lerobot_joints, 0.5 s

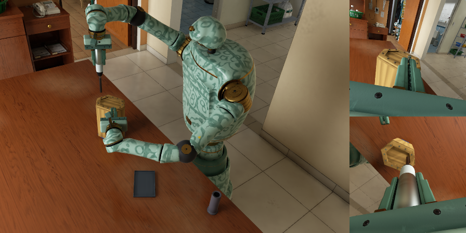R joints 133 19 -104 61 -109 130 -86, 566 -156 432, 0 0 -100, 99 -17 0, 31. L joints 69 20 -60 64 -59 83 -111, 544 -25 249, -26 -97 0, -97 26 1, 2. Torso joints 280. Base. Camera 835 1080 1133, -38 -69 -62, -90 42 9
{"right_j1.pos": 133.3, "right_j2.pos": 19.3, "right_j3.pos": -104.1, "right_j4.pos": 60.9, "right_j5.pos": -108.5, "right_j6.pos": 129.9, "right_j7.pos": -86.2, "right_grip.pos": 28, "left_j1.pos": 68.9, "left_j2.pos": 19.7, "left_j3.pos": -59.7, "left_j4.pos": 63.6, "left_j5.pos": -58.9, "left_j6.pos": 82.6, "left_j7.pos": -111.1, "left_grip.pos": 2, "t1.pos": 280.0, "forward.pos": 0.0, "left.pos": 0.0, "turn_left.pos": 0.0}

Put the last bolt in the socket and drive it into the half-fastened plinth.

{"right_j1.pos": 133.5, "right_j2.pos": 19.4, "right_j3.pos": -98.1, "right_j4.pos": 70.6, "right_j5.pos": -108.4, "right_j6.pos": 130.6, "right_j7.pos": -75.2, "right_grip.pos": 0, "left_j1.pos": 68.0, "left_j2.pos": 13.2, "left_j3.pos": -60.5, "left_j4.pos": 64.4, "left_j5.pos": -59.7, "left_j6.pos": 74.5, "left_j7.pos": -106.6, "left_grip.pos": 5, "t1.pos": 282.2, "forward.pos": 0.0, "left.pos": 0.0, "turn_left.pos": 0.0}
